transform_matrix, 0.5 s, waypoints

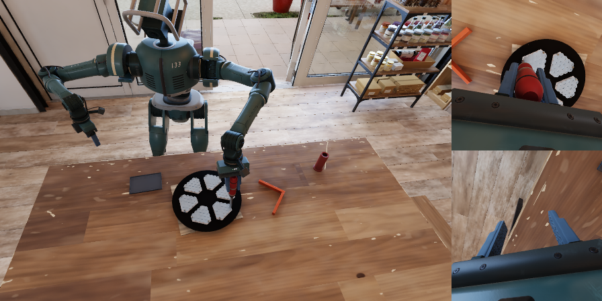R 339 -320 154, 0 1 -100, 66 75 0, 70. L 599 329 201, 26 7 -96, 24 -97 0, 30. Base. Camera 1100 282 983, -66 1 -75, -2 100 4
right matrix: -0.752 0.660 -0.003 0.339 0.660 0.752 0.006 -0.320 0.007 0.002 -1.000 0.154; gripper: 0.070
left matrix: 0.935 0.245 0.256 0.599 0.236 -0.970 0.065 0.329 0.264 -0.001 -0.964 0.201; gripper: 0.030
base: 0.000 0.000 0.000

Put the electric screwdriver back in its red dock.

right matrix: -0.751 0.660 -0.002 0.339 0.660 0.751 0.006 -0.320 0.006 0.003 -1.000 0.154
left matrix: 0.925 0.283 0.255 0.599 0.273 -0.959 0.075 0.329 0.266 0.000 -0.964 0.207; gripper: 0.000
